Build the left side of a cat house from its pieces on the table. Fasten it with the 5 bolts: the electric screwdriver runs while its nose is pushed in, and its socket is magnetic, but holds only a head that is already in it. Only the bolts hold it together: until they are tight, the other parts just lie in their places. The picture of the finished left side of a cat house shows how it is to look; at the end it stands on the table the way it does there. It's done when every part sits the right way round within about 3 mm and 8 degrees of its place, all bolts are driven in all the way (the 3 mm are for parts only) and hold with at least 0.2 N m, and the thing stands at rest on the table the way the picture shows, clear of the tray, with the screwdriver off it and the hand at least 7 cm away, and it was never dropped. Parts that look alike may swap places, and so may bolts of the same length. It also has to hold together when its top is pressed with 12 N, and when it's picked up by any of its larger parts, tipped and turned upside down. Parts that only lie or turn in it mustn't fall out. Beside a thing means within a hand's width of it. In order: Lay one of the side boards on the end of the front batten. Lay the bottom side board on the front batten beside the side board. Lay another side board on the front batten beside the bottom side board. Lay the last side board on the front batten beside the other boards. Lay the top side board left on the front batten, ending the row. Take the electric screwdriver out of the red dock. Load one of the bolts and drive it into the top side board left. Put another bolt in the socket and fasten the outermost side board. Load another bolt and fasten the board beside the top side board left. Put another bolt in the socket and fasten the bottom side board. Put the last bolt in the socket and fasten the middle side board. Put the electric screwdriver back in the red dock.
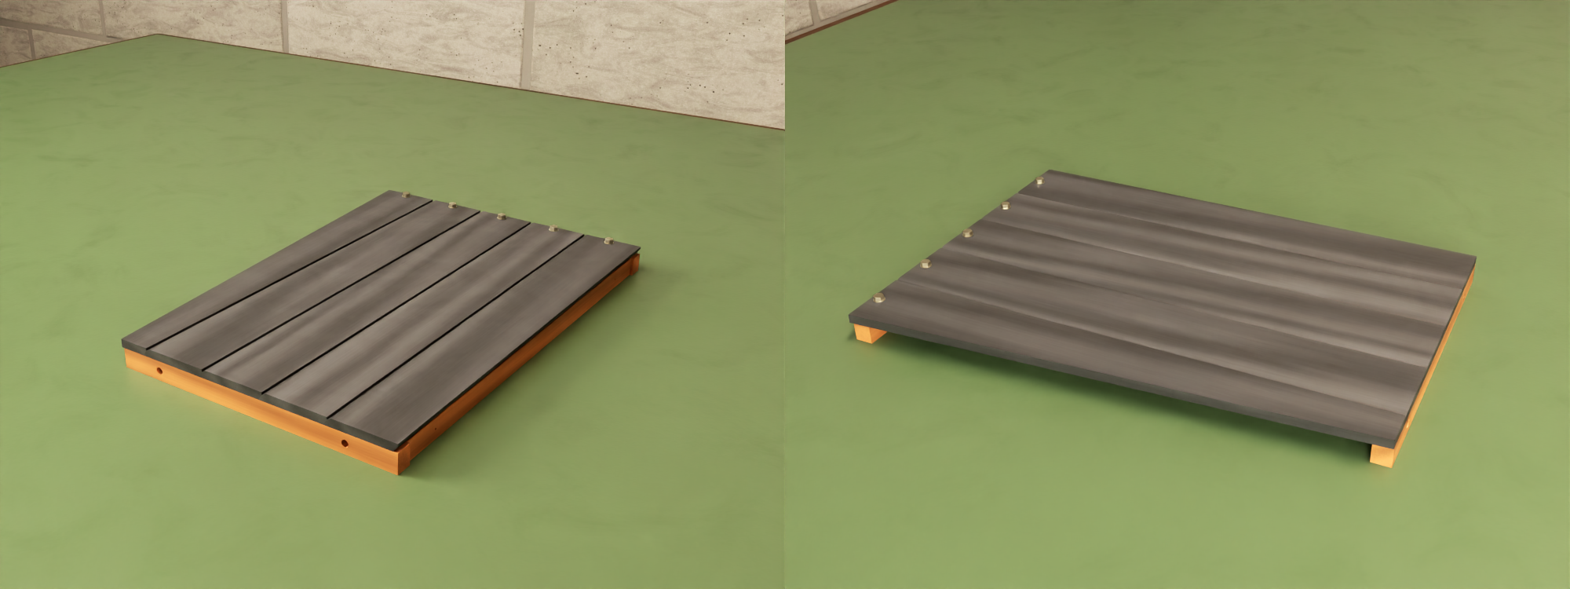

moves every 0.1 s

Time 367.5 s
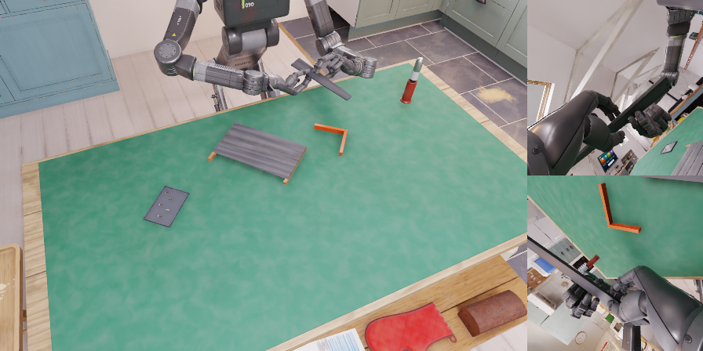C550 R542712547579466551537593505000t516539623i524554625m506554624r490544556l478541551e418695545 L550709542423532444539592499026t515473624i523432625m506432625r490460562l478461556e574735635

L511493510501499500500m500499500
R498500500499499501500 L516491513503497499500r500500502l501500502
R493501495497499502500 L524489516508494498500r500500502l501500502e519496522
R487503488493498504500 L531489517514490497500
R476507478488496507500 L538491514519486497500l500500501
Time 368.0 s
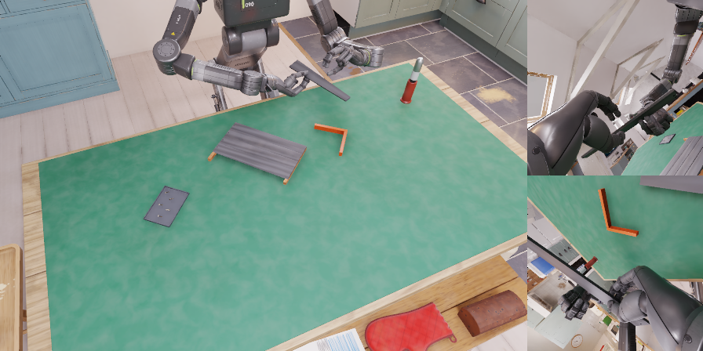C550 R540713545579470554535594501000t516539623i524554625m506554624r490544556l478541551e417693544 L560705548429540442541590512028t515474624i523432625m506432625r490460566l479461559e581734643

R468510470485495510500 L542494509522483496500
R463510464482494512500t502514495 L545497504524482495500
R463510463481493513500 L546499501524482495500
R463511462481493514500 L548501498524482495500
R464512463482494514500e497478496 L548502496524482495500
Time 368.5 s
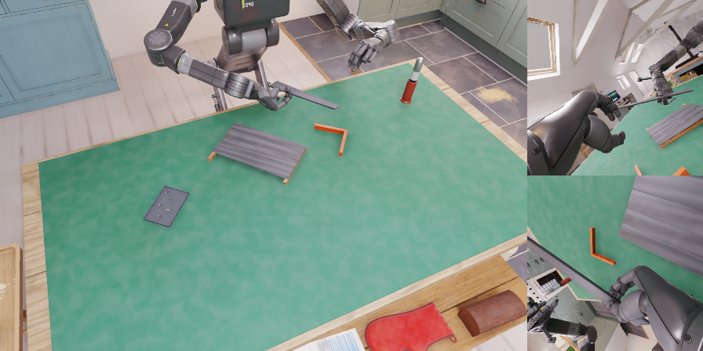C550 R522721528575504566516596475000t516539623i524554625m506554624r490544556l478541551e412683543 L584706549450568446537573558028t515474624i523432625m506432625r490460566l479461559e599723655

R464512463482494514500 L548502496524482495500
R464512464482494515500i498490496 L548501497523482495500
R464512464482494515500 L546501496523483495500
R465510464483494515500 L541501495521485495500
R466511464483495516500 L531501496516488496500
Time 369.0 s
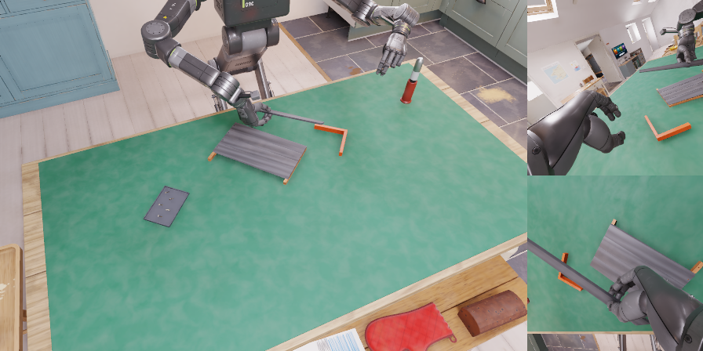C550 R503729509562543566496586448000t516539623i524554625m506554624r490544556l478541551e412674541 L608709546470590467520540590028t515474624i523432625m506432625r490460566l479461559e612706653

R467511464483495517500e507485496 L519501499510492498500
R466514465483495518500 L509500501505496499500
R465516466482495519500 L502499501502498499500
R468522470482496520500
R472526473482496520500
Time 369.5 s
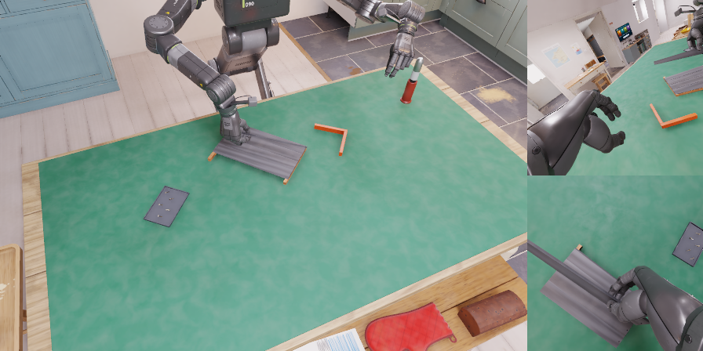C550 R484739491538576553478563425000t516539623i524554625m506554624r490544556l478541551e415669540 L614710546474593474513530594028t515474624i523432625m506432625r490460566l479461559e614702651

R480532481484497519500
R488532489487498515500e514503496
R495529496492499510500
R498523499495499505500
R499518501
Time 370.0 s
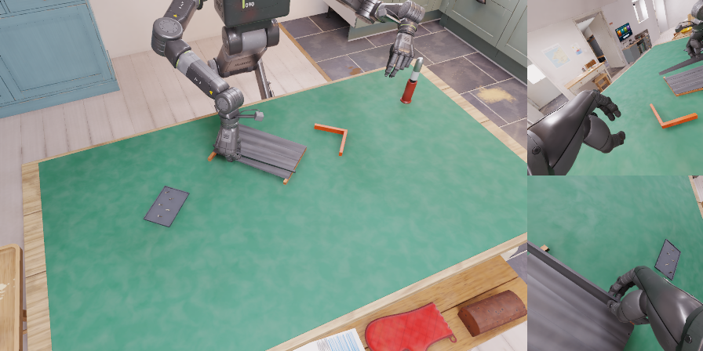C550 R477754484516591538469542415000t516539623i524554625m506554624r490544556l478541551e421671538 L614710546475593474514530594028t515474624i523432625m506432625r490460566l479461559e614703651

R499514502
R500509501 L499499501
R500506500
hold
hold
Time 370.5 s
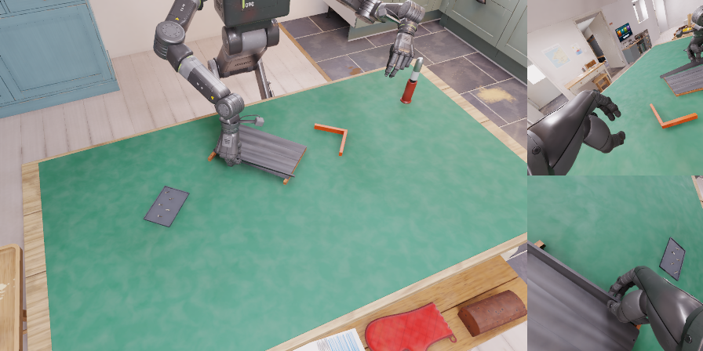C550 R477759484516591538469541414000t516539623i524554625m506554624r490544556l478541551e422674538 L614710546475593474514530594028t515474624i523432625m506432625r490460566l479461559e614703651

R499499501
hold
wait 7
Rm499493496
hold
hold
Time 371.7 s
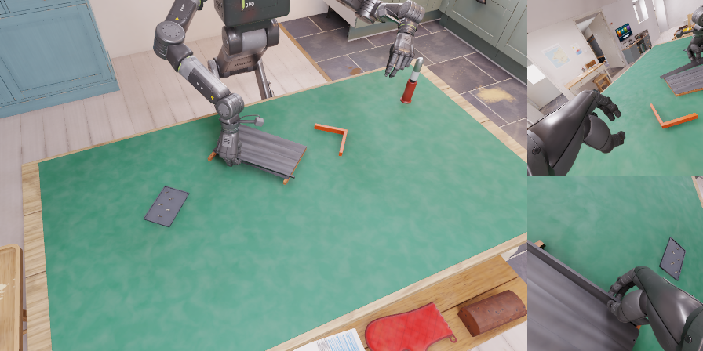C550 R477759484516591538469541414000t516539623i524554625m505554623r490544556l478541551e422674538 L614710546475593474514530594028t515474624i523432625m506432625r490460566l479461559e614703651

Rt502515494m500494497
hold
hold
hold
Ri497490496
hold
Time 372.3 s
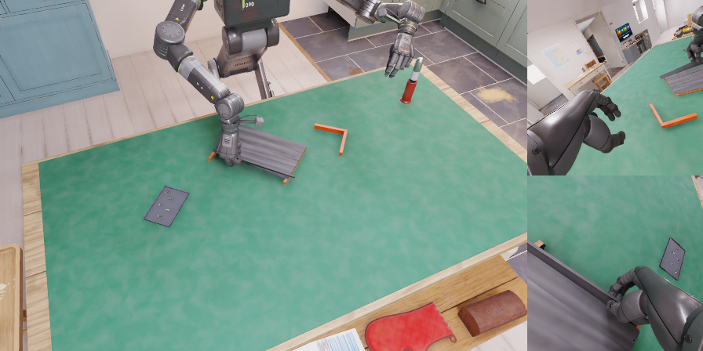C550 R477759484516591538469541414000t516539623i524554625m506554623r490544556l478541551e422674538 L614710546475593474514530594028t515474624i523432625m506432625r490460566l479461559e614703651

hold
hold
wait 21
Rt501514494
hold
hold
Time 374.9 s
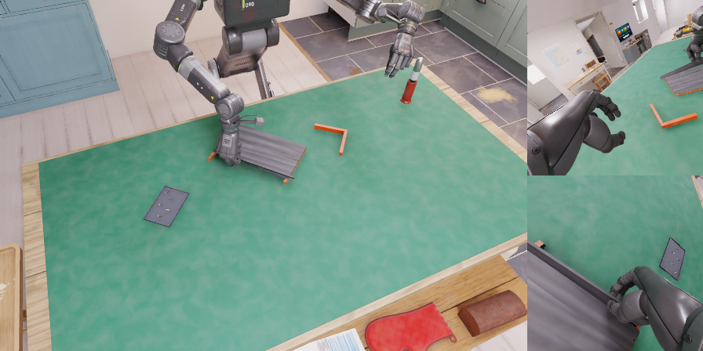C550 R477759484516591538469541414000t515539623i523554625m506554623r490544556l478541551e422674538 L614710546475593474514530594028t515474624i523432625m506432625r490460566l479461559e614703651

hold
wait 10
R499500501500502500500
R498502501500505500500
R498503501500505500500
R499504500
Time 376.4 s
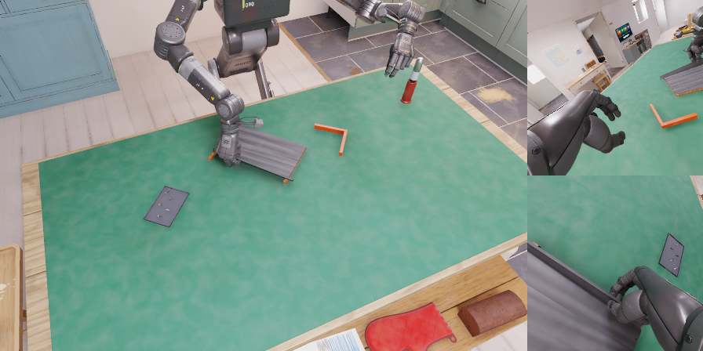C550 R477761484518591537464541416000t515539623i523554625m506554623r490544556l478541551e422675538 L614710546475593474514530594028t515474624i523432625m506432625r490460566l479461559e614703651

R500503500
R500503501
Ri499491497
hold
hold
hold
hold
hold
hold
Ri498490496
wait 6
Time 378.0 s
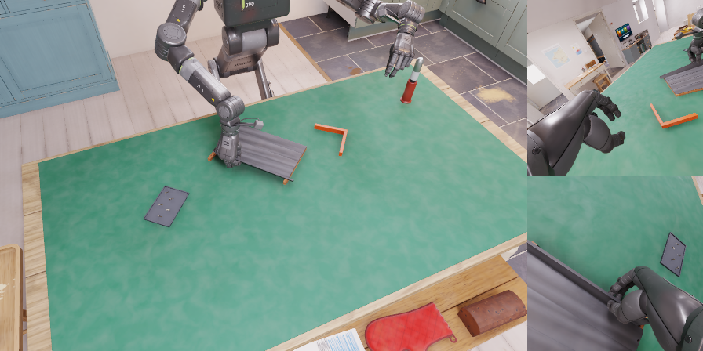C550 R477762484518591537464541416000t515539623i524554625m506554623r490544556l478541551e423676538 L614710546475593474514530594028t515474624i523432625m506432625r490460566l479461559e614703651

Rt502514495
hold
hold
hold
hold
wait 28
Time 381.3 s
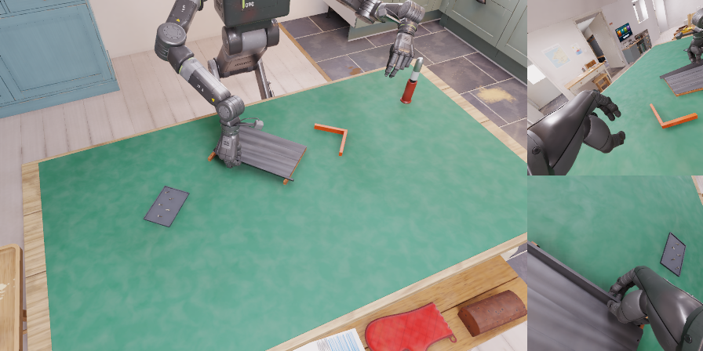C550 R477762484518591537464541416000t516538623i524554625m506554623r490544556l478541551e423676538 L614710546475593474514530594028t515474624i523432625m506432625r490460566l479461559e614703651

hold
R499500501
R497501501
R496502502
hold
Rt501508498i499494498m500497499
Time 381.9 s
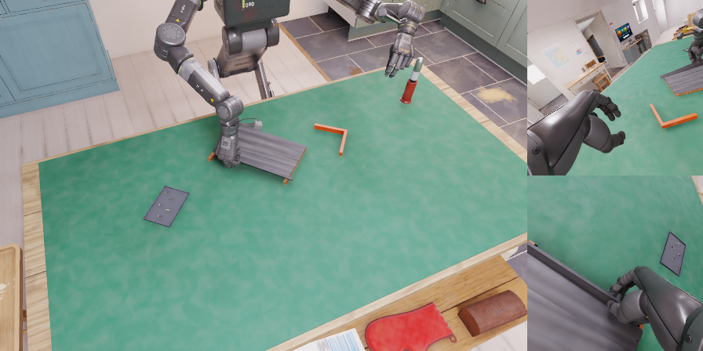C550 R476762484518591537464541416000t516538623i524554625m506554623r490544556l478541551e422676539 L614710546475593474514530594028t515474624i523432625m506432625r490460566l479461559e614703651

R499500501t500501500i500499500m500499500
Rt500499500i500501500m500501500
Rt500499500i500502500m500502500
Rt500498500i500502500m500502500
Rt500498500i500503500m500503500
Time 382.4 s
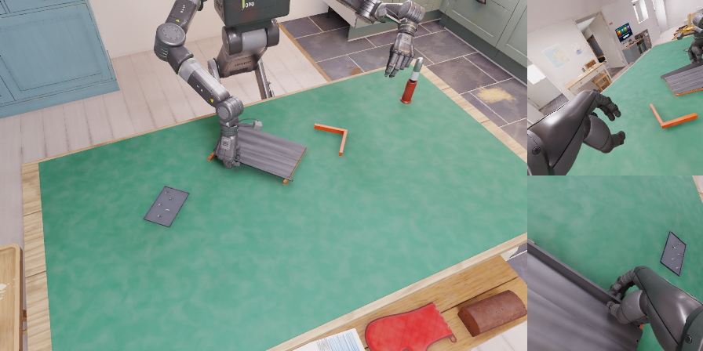C550 R476763485518591537464541416006t516536624i524556626m506556624r490544556l478541551e422676539 L614710546475593474514530594028t515474624i523432625m506432625r490460566l479461559e614703651

Rt500492500i500510500m500508500r500499502l501499502
Rm500509501r500498506l500499503
Rt500494501m500507501r500498504l501497504
Ri500503500m500504501r500498506l500499505
Rr500499505
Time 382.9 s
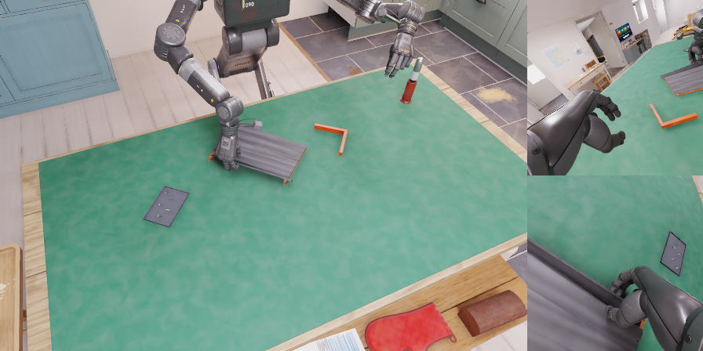C550 R476763485518591537464541416024t515528624i524566626m506566625r490541562l478539557e422676539 L614710546475593474514530594028t515474624i523432625m506432625r490460566l479461559e614703651

Rt500499500r500499505l500501503
R499500500l501500502
R498503498500500501500
R497504496
R497503495500500502500
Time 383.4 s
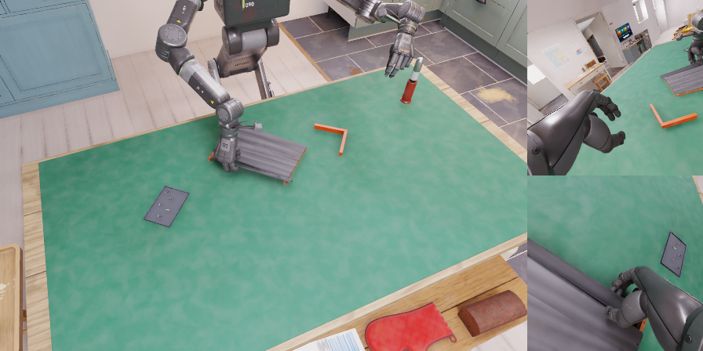C550 R475764483517591537464541416025t515527624i524567625m506567625r490540566l479539559e423677539 L614710546475593474514530594028t515474624i523432625m506432625r490460566l479461559e614703651

R498500495
R497499495500500501500
R501498494
R510498492
R520498491
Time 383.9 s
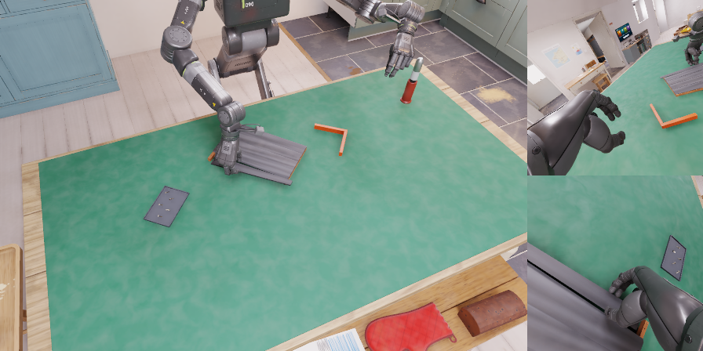C550 R477764480516591537463540416025t515527624i524567625m506567625r490540566l479539559e427678538 L614710546475593474514530594028t515474624i523432625m506432625r490460566l479461559e614703651

R525498490
R527498489
R526497488
R521498492
R512499499500500500500
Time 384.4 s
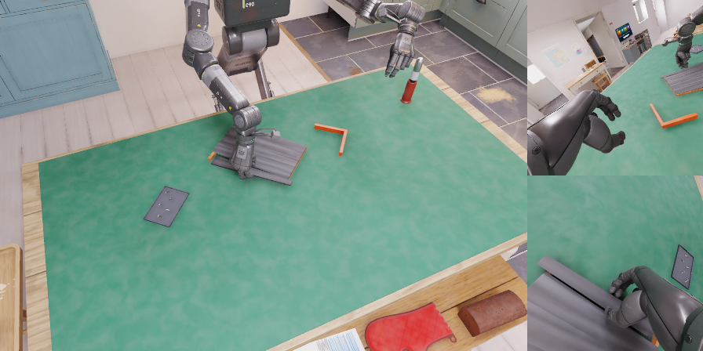C550 R490763475516591537463541416025t515527624i524567625m506567625r490540566l479539559e444681538 L614710546475593474514530594028t515474624i523432625m506432625r490460566l479461559e614703651

R503500503
R500499504
R500499503
hold
hold
hold
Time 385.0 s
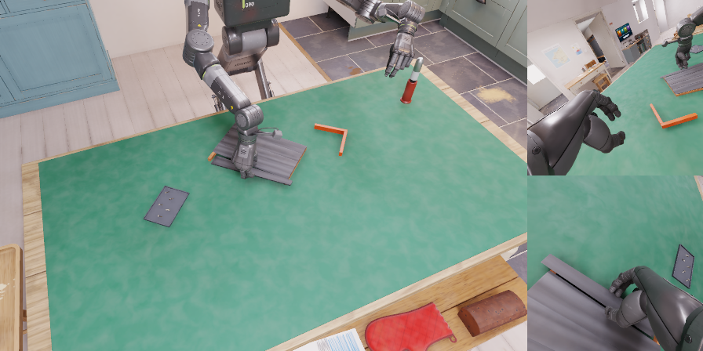C550 R491763475516591537463540416025t515527624i524567626m506567625r490540566l479539559e445681538 L614710546475593474514530594028t515474624i523432625m506432625r490460566l479461559e614703651

hold
hold
Ri499499500
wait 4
Ri500499499
hold
hold
Ri501499500
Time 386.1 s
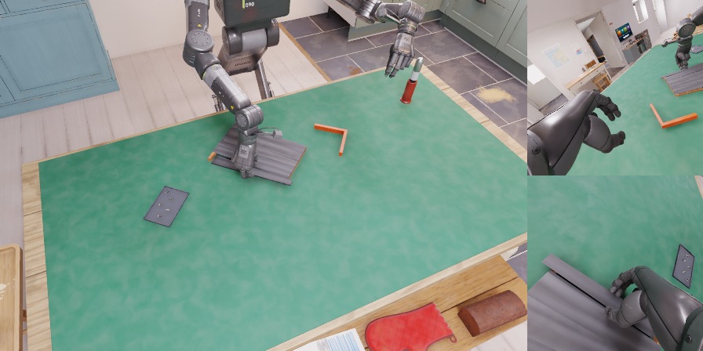C550 R491764476516591537463541416025t515527624i523567625m506567625r490540566l479539559e445681538 L614710546475593474514530594028t515474624i523432625m506432625r490460566l479461559e614703651

hold
hold
hold
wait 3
Ri500500501
hold
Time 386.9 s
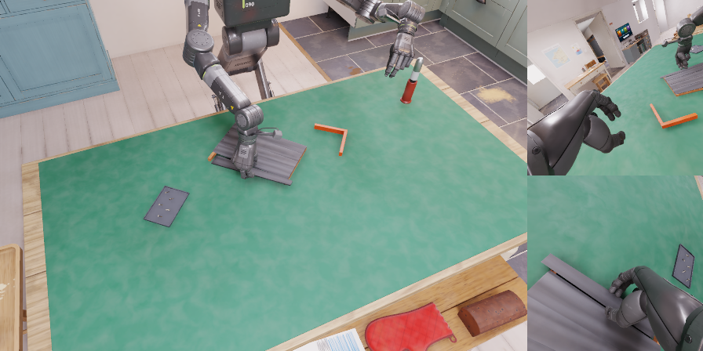C550 R491764476516591537463541416025t515527624i524566625m506567625r490540566l479539559e445681538 L614710546475593474514530594028t515474624i523432625m506432625r490460566l479461559e614703651

hold
hold
R499500501
hold
hold
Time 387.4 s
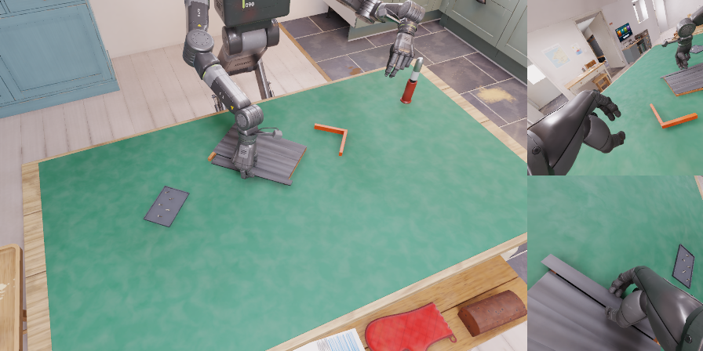C550 R491764476516591537463540416025t515527624i524566626m506567625r490540566l479539559e445681538 L614710546475593474514530594028t515474624i523432625m506432625r490460566l479461559e614703651

Ri499501499
hold
hold
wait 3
Ri501500500
Ri501500501
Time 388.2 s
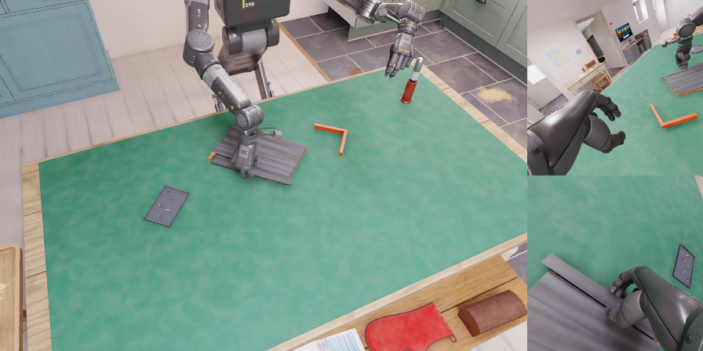C550 R491764476516591537463541416025t515527624i523567625m506567625r490540566l479539559e445681538 L614710546474593474514530594028t515474624i523432625m506432625r490460566l479461559e614703651

hold
hold
hold
hold
hold
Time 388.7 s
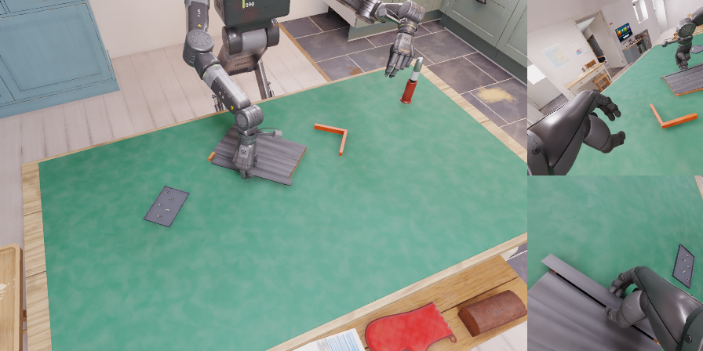C550 R491764476516591537463541416025t515527624i524567626m506567625r490540566l479539559e445681538 L614710546475593474514530594028t515474624i523432625m506432625r490460566l479461559e614703651

hold
hold
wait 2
Ri500500499
hold
hold
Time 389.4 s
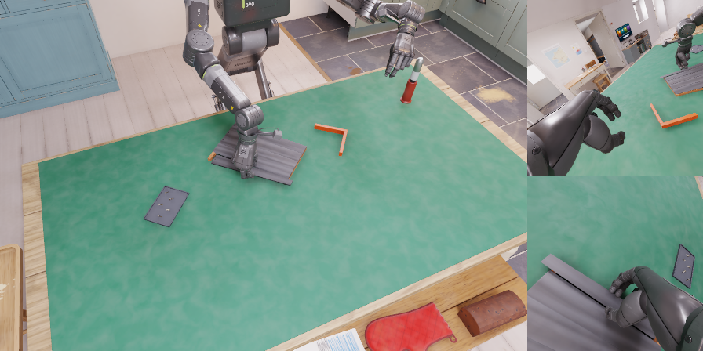C550 R491764476516591537463541416025t515527624i524567625m506567625r490540566l479539559e445681538 L614710546475593474514530594028t515474624i523432625m506432625r490460566l479461559e614703651

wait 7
Ri500500501
hold
hold
hold
hold
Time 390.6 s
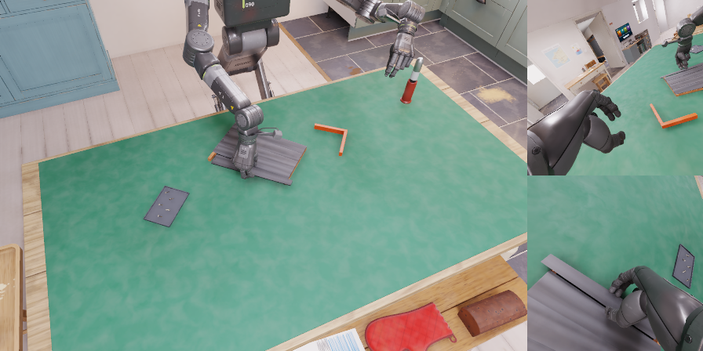C550 R491764476516591537463541416025t515527624i524567626m506567625r490540566l479539559e445681538 L614710546475593474514530594028t515474624i523432625m506432625r490460566l479461559e614703651

hold
hold
hold
Ri500500499
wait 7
Ri500500501
hold
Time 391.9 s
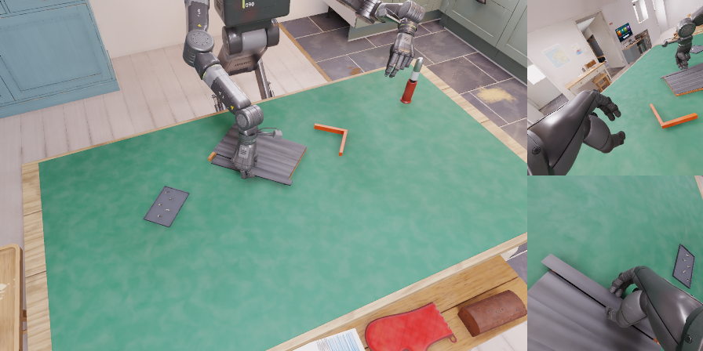C550 R491764476516591537463541416025t515527624i524567625m506567625r490540566l479539559e445681538 L614710546475593474514530594028t515474624i523432625m506432625r490460566l479461559e614703651

hold
hold
hold
hold
hold
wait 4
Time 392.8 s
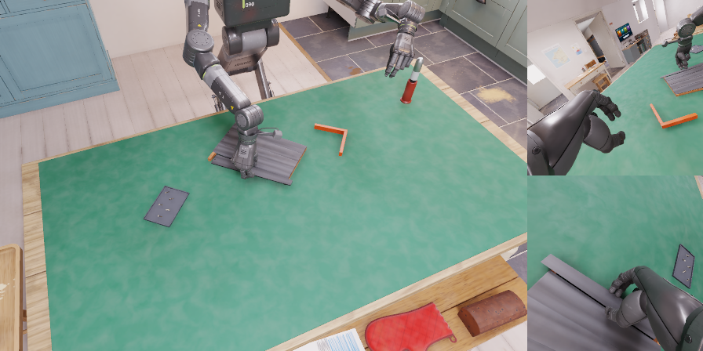C550 R491764476516591537463541416025t515527624i524566626m506567625r490540566l479539559e445681538 L614710546475593474514530594028t515474624i523432625m506432625r490460566l479461559e614703651

Ri499501499
hold
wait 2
Ri501500501
hold
hold
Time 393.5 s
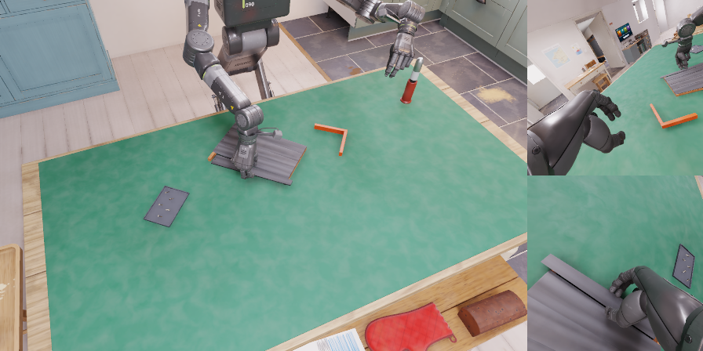C550 R491764476516591537463541416025t515527624i524567626m506567625r490540566l479539559e445681538 L614710546475593474514530594028t515474624i523432625m506432625r490460566l479461559e614703651

Ri500499500
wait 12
Ri500499499
R499498501
R499496500
R497491498500502500500
R494482496500505500500i500500501e498488497
R487473492500510500500
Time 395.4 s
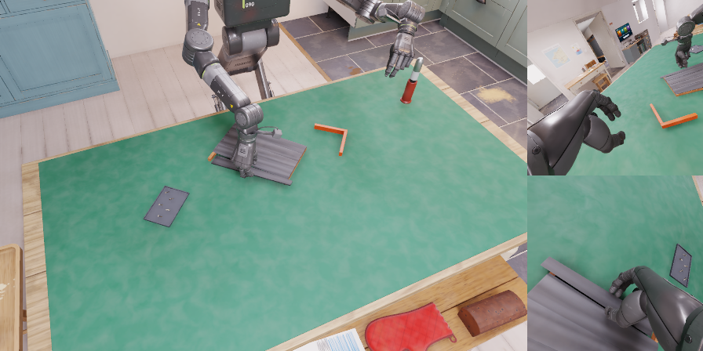C550 R490761475517591537461541418025t515527624i524566625m506567625r490540566l479539559e444679538 L614710546474593474514530594028t515474624i523432625m506432625r490460566l479461559e614703651

R479469488500515500500
R474473487500517500500
R475483489500514500500
R482492492500509500500
R491497496
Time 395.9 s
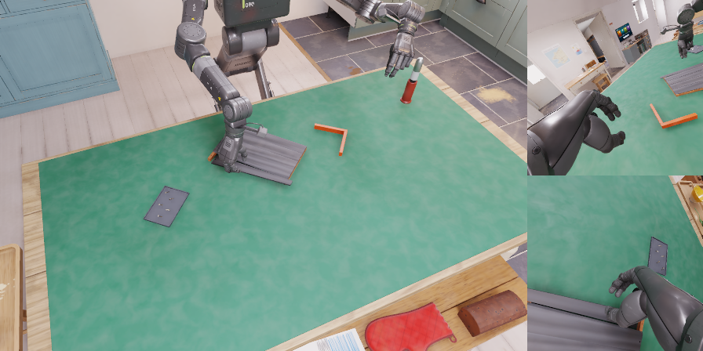C550 R480750469525591532443540429025t515527624i524566626m506567625r490540566l479539559e439674536 L614710546475593474514530594028t515474624i523432625m506432625r490460566l479461559e614703651

hold
hold
R499499501
hold
B501500502
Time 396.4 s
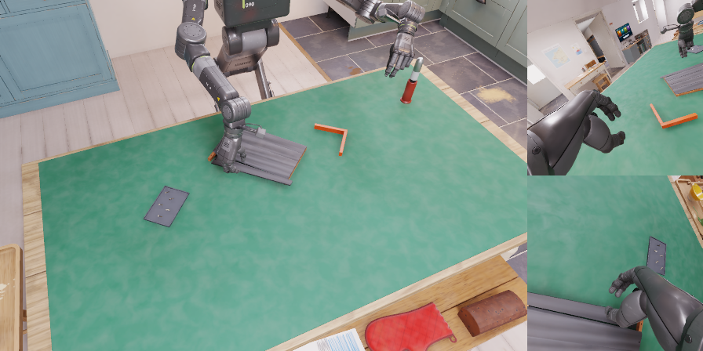C550 R480750468525591532442540429025t515527624i524566626m506567625r490540566l479539559e440674537 L614710546475593474514530594028t515474624i523432625m506431625r490460566l479461559e614703651

B504499513
B508499531
B513498549
B516498560
B518498564
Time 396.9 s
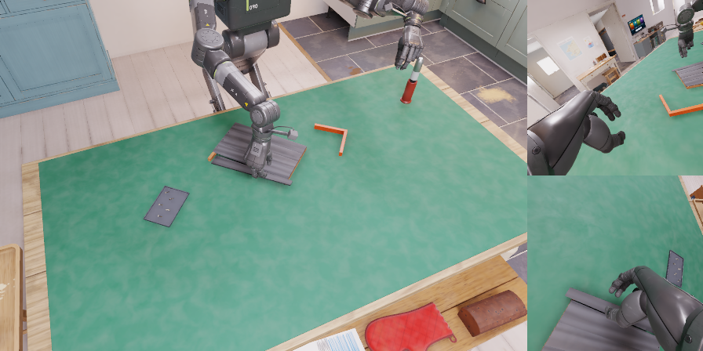C550 R507750463520591535453541421025t515527624i524566626m506567625r490540566l479539559e455674527 L628710559479593470500530595028t515474624i523432625m506432625r490460566l479461559e613703662

B517499559
B513499548
B508499530
hold
hold
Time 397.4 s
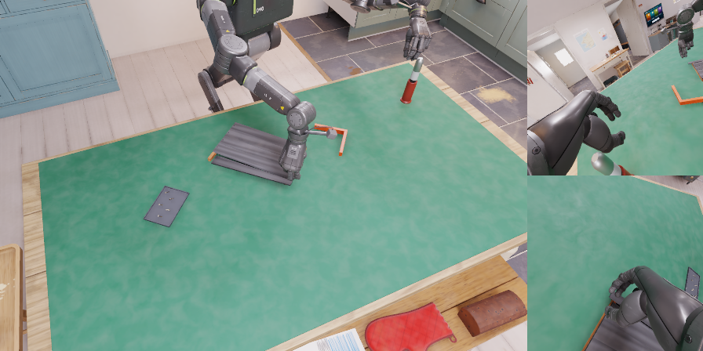C550 R529750462516592537463540416025t515527624i524566626m506567625r490540566l479539559e473674517 L639710572482593468488530595028t515474624i523432625m506432625r490460566l479461559e611703674

hold
hold
hold
hold
hold
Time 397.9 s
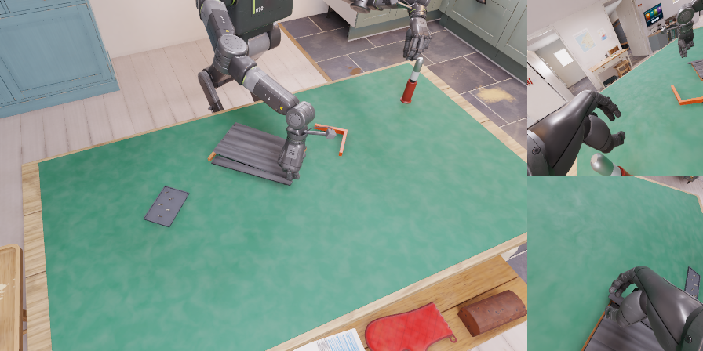C550 R529750462516591537463541417025t515527624i524566626m506567625r490540566l479539559e473674518 L639710572482593468489530595028t515474624i523432625m506432625r490460566l479461559e611703674

hold
hold
hold
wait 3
R499503501
R499507501
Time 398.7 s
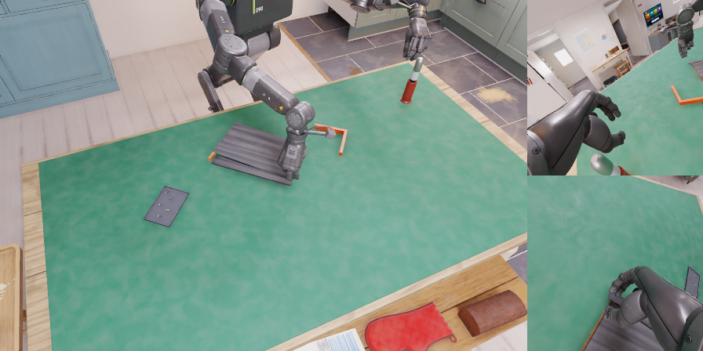C550 R529750462516591537463540416025t515527624i524566626m506567625r490540566l479539559e473674518 L639710572482593468489530595028t515474624i523432625m506432625r490460566l479461559e611703674

R500512501
R500514500
R500514501
R499513502
R499508502
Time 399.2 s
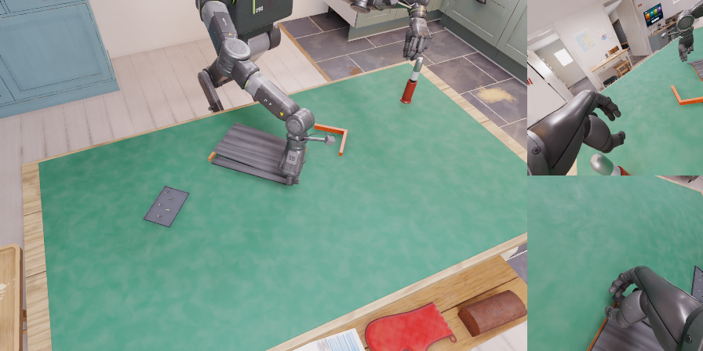C550 R529757463516591537463541417025t515527624i524566626m506567625r490540566l479539559e476678519 L639710572482593468489530595028t515474624i523432625m506432625r490460566l479461559e611703674

R498505501
hold
R499500501
hold
hold
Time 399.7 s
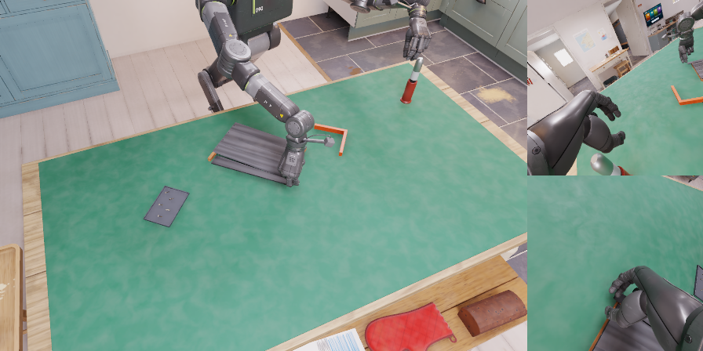C550 R529759463516591537463540416025t515527624i524566626m506567625r490540566l479539559e476679519 L639710572482593468489530595028t515474624i523432625m506432625r490460566l479461559e611703674

R498499500
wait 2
R499501501
R499504501
R499507501
R499509500
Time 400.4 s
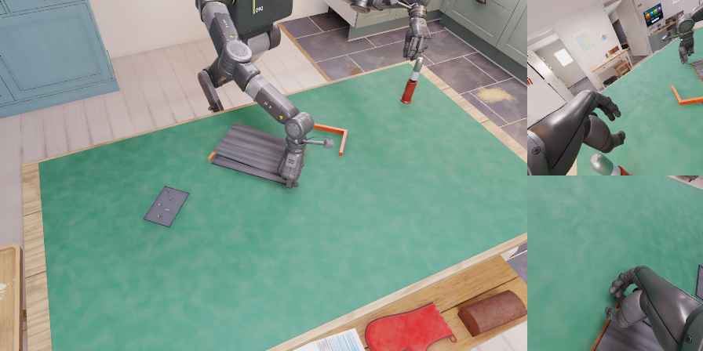C550 R529761463516591537463540417025t515527624i524566626m506567625r490540566l479539559e476681520 L639710572482593468489530595028t515474624i523432625m506432625r490460566l479461559e611703674

R499510501
R499510500
R497506500
R497502501
R496500502
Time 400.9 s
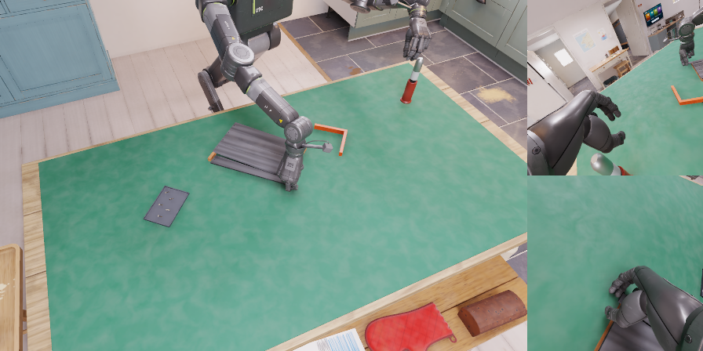C550 R529765463516591537463541417025t515527624i524566626m506567625r490540566l479539559e478683521 L639710572482593468489530595028t515474624i523432625m506432625r490460566l479461559e611703674

R496499502
R495498501
R495498502
R496498502
R496499502
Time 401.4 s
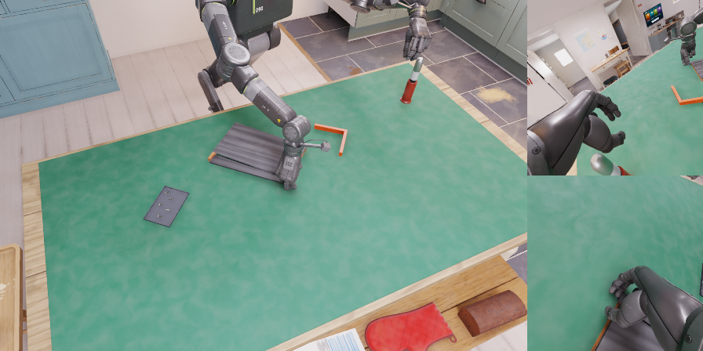C550 R527765463516591537463540416025t515527624i524566626m506567625r490540566l479539559e475683520 L639710572482593468489530595028t515474624i523432625m506432625r490460566l479461559e611703674

R495499501
R495499502
R496499502
R495499501
R495498502
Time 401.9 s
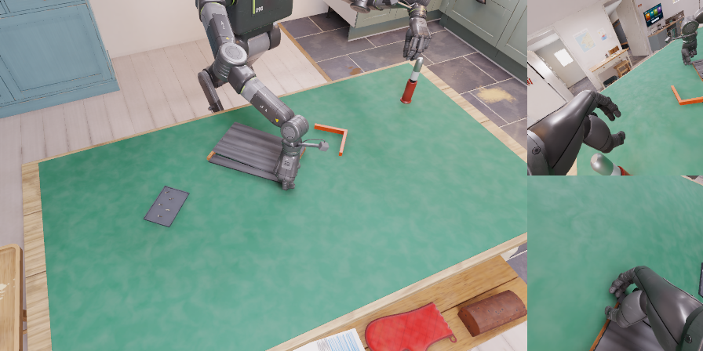C550 R526765464516591537463540416025t515527624i524566626m506567625r490540566l479539559e472682519 L639710572482593468489530595028t515474624i523432625m506432625r490460566l479461560e611703674

hold
R497498502
hold
hold
R499499501
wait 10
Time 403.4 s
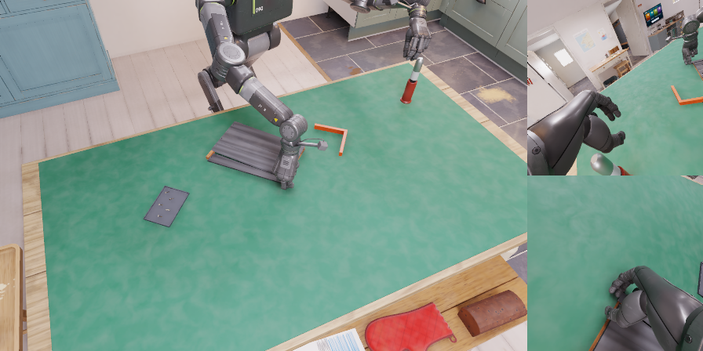C550 R525764464516591537463540417025t515527624i524566626m506567626r490540566l479539559e471682518 L639710572482593468489530595028t515474624i523432625m506432625r490460566l479461560e611703674

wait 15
Rm500499501
hold
hold
hold
Rm500500499
hold
hold
hold
hold
hold
Rm500501500
hold
hold
hold
hold
hold
hold
hold
hold
hold
hold
Rm500499500
hold
hold
hold
hold
hold
hold
hold
Rm500501500
hold
hold
hold
R499498501
R500494500
R499490500
R495487501m500499500
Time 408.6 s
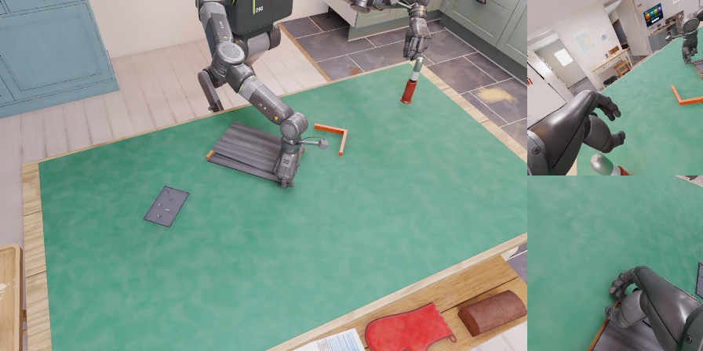C550 R525762464516591537463540416025t515527624i524566626m506567625r490540566l479539559e470681518 L639710572482593468489530595028t515474624i523432625m506432625r490460566l479461560e611703674

R485488503e479487493
R470492506
R458496509
R452497511
R459499510
